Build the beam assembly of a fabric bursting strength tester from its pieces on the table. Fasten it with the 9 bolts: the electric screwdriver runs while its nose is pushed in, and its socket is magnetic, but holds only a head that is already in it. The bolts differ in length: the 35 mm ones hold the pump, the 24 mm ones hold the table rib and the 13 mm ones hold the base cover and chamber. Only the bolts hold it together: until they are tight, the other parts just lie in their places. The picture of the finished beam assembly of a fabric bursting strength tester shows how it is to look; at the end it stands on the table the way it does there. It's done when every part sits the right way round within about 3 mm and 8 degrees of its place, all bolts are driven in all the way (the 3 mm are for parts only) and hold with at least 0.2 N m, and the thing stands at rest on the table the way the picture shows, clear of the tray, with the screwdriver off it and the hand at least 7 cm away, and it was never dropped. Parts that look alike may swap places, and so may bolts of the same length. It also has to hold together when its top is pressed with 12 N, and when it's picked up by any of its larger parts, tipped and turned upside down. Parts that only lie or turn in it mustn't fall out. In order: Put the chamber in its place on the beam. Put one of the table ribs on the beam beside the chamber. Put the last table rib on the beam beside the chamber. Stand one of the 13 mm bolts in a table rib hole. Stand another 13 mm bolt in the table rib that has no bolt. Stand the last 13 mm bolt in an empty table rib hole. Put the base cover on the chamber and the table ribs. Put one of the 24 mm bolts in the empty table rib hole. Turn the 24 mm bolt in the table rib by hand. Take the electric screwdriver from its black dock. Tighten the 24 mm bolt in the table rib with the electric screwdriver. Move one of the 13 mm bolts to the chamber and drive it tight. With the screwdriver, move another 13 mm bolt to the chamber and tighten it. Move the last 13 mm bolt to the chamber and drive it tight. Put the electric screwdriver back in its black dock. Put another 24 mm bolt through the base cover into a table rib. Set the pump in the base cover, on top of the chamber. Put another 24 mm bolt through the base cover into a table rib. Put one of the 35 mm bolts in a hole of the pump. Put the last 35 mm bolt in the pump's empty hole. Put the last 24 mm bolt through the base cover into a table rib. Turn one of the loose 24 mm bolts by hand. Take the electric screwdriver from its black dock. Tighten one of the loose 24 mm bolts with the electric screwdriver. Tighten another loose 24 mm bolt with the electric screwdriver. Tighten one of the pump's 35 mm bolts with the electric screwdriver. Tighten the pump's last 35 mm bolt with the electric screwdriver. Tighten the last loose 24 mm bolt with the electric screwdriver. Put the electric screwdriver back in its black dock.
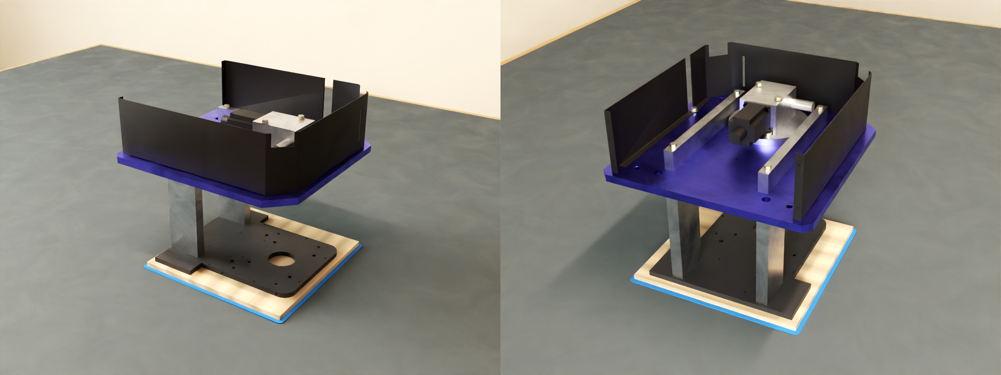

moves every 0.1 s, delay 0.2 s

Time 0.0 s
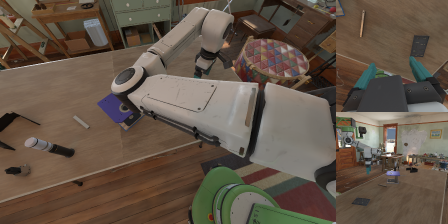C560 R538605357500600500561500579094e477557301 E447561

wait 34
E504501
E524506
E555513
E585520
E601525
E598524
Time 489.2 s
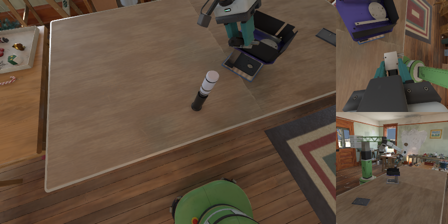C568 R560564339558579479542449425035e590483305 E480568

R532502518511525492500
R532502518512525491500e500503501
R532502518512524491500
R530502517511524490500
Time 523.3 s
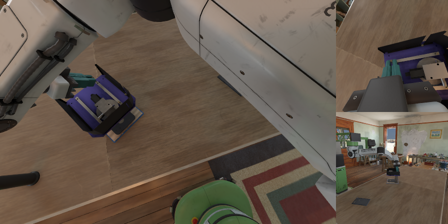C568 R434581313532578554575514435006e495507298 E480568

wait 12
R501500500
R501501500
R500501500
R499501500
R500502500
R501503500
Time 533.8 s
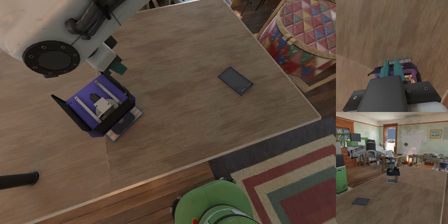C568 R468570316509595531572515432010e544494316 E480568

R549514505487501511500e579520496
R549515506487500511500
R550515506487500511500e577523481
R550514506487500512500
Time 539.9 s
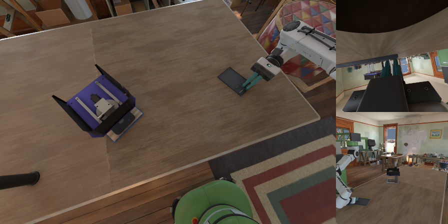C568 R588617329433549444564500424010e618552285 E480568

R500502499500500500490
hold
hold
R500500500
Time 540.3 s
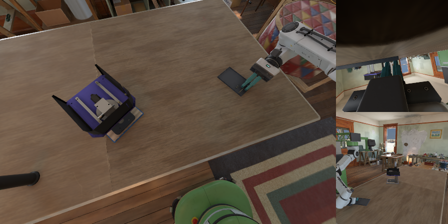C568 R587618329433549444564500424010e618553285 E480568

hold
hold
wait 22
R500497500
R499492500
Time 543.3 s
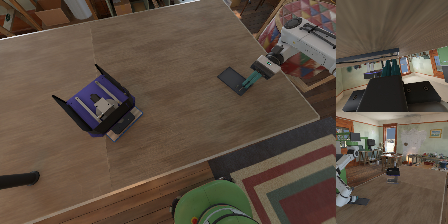C568 R582611330434551445565501424006e621550283 E480568

R456476500509499495500
R454476499512499493500
R454477499513499492500
R453480499513499492500e503480503
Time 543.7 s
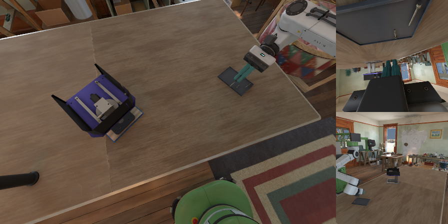C568 R566601330439562450566505425006e626543279 E480568

R452482498513498493500
R451483496513498492500
R452483493513498492500
R455481490513498492500e492475517
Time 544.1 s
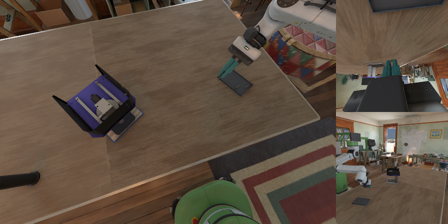C568 R543593328451579464570511429006e626535282 E480568

R456480488512498492500
R456480485512497491500
R455479485512497491500
R455481485512497492500
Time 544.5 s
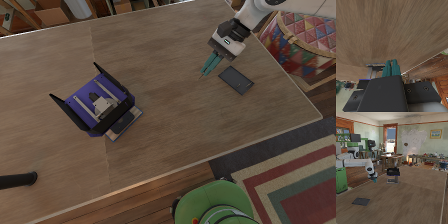C568 R524583323463590478574514435006e621522291 E480568

R455481484512497492500
R456481482512497491500
R457482480511497491500
R459484481511497491500e446470527
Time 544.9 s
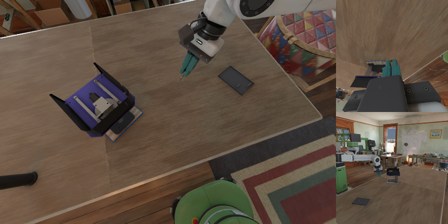C568 R505575315477597493579515441006e606510304 E480568

R459485482511497491500
R457485481511497490500
R456484481511497490500
R456481483511497490500e425470507
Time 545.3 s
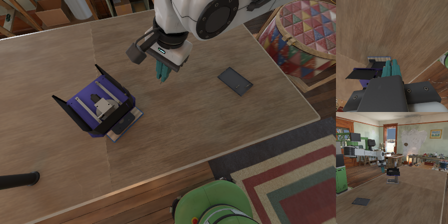C568 R489571308489599506583513446006e580500314 E480568

R457481483511497490500
R456482483510497490500
R455486482510497490500e425498494
R453492480510497489500
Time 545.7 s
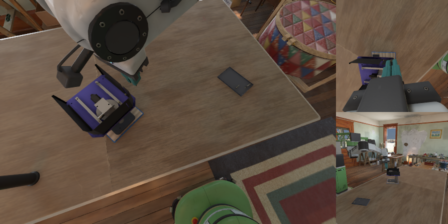C568 R467562300505597523587507452006e548489315 E480568

R453499479510497490500
R453503479509497491500
R461511483506498493500e444503474
R474521487504499496500
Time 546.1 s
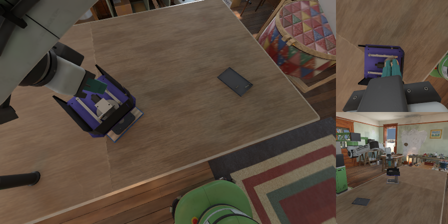C568 R447563291518591536590500456006e516491308 E480568

R487523493502499499500
R494518497
R498511499
R499506499
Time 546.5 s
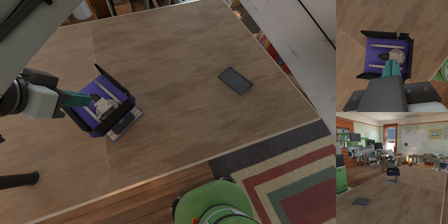C568 R442570288520590539590499457006e505495303 E480568

R500504499
hold
hold
hold
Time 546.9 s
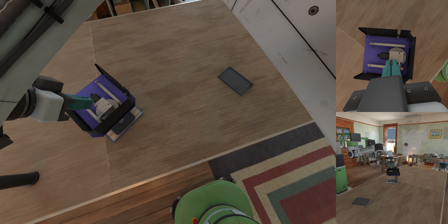C568 R442572288520590539590499457006e504496303 E480568

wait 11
R500500499
R499502499
R499503499
R500502499
R500502499e499498499
R500503499
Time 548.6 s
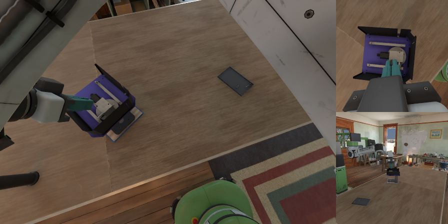C568 R442573288520590539590499457006e504497303 E480568

R500503500
R500504500
R500505500
R501506500
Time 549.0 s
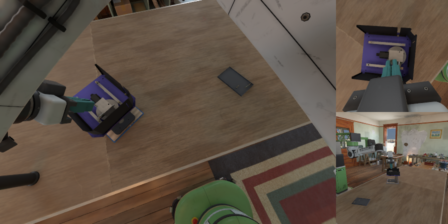C568 R442575288520590539590499457006e503497303 E480568

R501506500
R500506500
R500505500
R500504500
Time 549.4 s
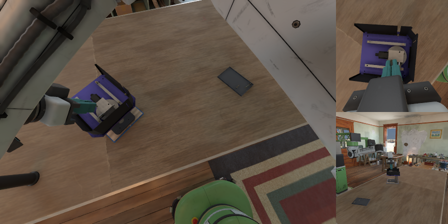C568 R442577288520590539590499457006e503499303 E480568

R500504500
R500504500
R500504500
R500504500
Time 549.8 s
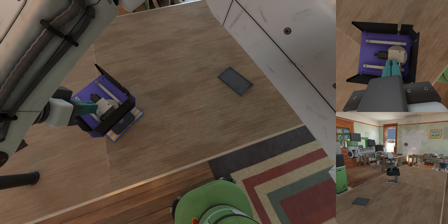C568 R442579288520590539590499457006e503500303 E480568

R501503500
R501502500
R501503499
R500500500
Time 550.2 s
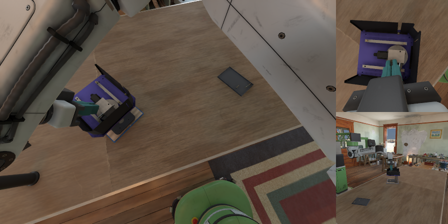C568 R442580288520590539590499457006e503501303 E480568

hold
hold
hold
hold
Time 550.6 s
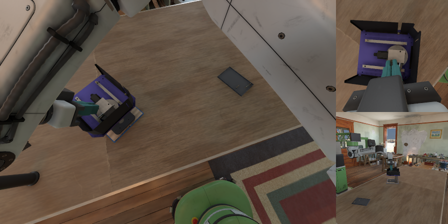C568 R442580288520590539590499457006e503501303 E480568

hold
R501500499500500500514
R501500499500500500505
hold
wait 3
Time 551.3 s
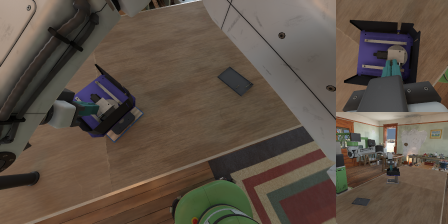C568 R442580288520590539590499457008e503501303 E480568

hold
hold
hold
hold
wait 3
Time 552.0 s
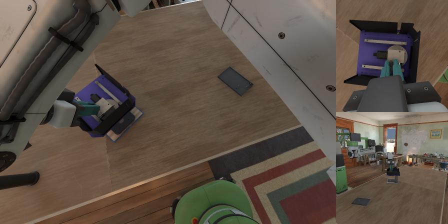C568 R442580288520590539590499457011e503501303 E480568

hold
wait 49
R500499500
R500494500
R501488501
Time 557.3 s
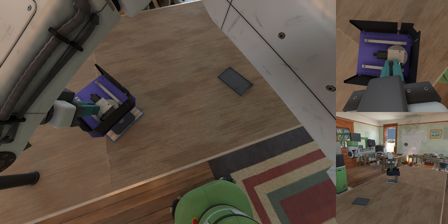C568 R442580288520590539590499457011e503501303 E480568

R506478504499500501500
R513470508498501501503
R527472514497501503500e538479515
R539482519495502506500
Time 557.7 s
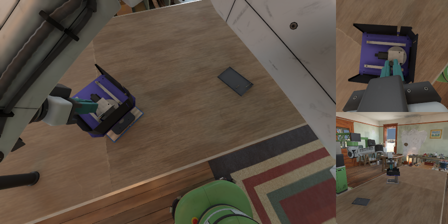C568 R443574289519591538590499457011e508496305 E480568

R547495522493503509500e569493525
R548504523491503510496
R549509523490503510500
R548511522490504510500e579513511
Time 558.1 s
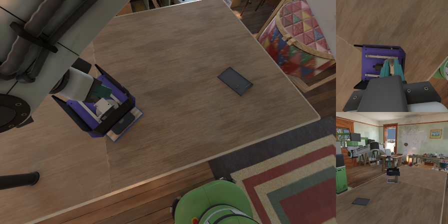C568 R460568297510595530588505454014e535493315 E480568

R547512521490504510505
R547512520490503510500
R547513520490503510500e577522490
R547514520489504509500
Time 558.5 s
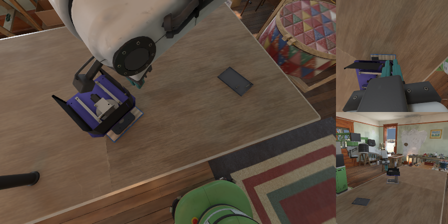C568 R483573308495599513584512447009e570500317 E480568

R546515521489504509500
R545516521489504509500e562524473
R546515519490503509500
R547515518490503509500
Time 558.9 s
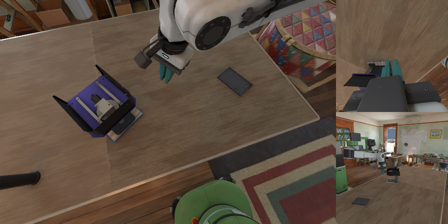C568 R501579315483598500580514441009e599511308 E480568

R548515517489503509500e543521467
R548515515489503508500
R549514514489503508500
R550513512488503508500
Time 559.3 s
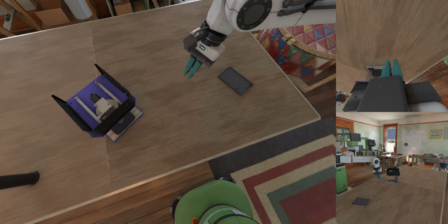C568 R521587323469594486575515436009e618522294 E480568

R550512511488503508500
R548513510489503508500
R549514510489503508500
R551514509488503507500
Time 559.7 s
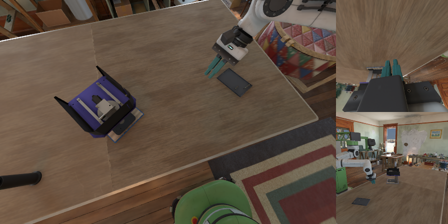C568 R542593328457586472570513430009e627531282 E480568

R551515507488502507500
R550514506488502507500
R551514505488502507500e498512502
R552514504488502507500
